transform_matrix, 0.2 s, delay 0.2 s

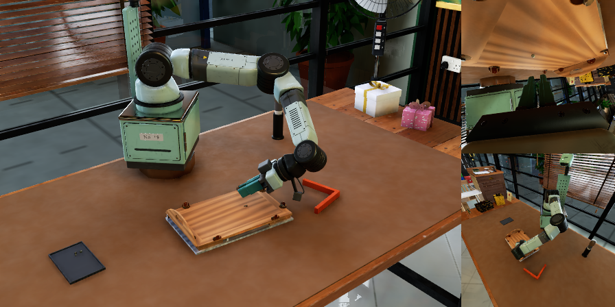R 307 -269 81, -84 0 -55, 0 -100 0, 11. Camera 485 -1601 875, -14 88 -45, 99 15 -2
matrix: 0.547 -0.002 -0.837 0.307 -0.002 -1.000 0.000 -0.269 -0.837 0.002 -0.547 0.081; gripper: 0.011

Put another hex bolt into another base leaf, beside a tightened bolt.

matrix: 0.548 -0.002 -0.837 0.310 -0.003 -1.000 0.001 -0.269 -0.837 0.002 -0.548 0.070
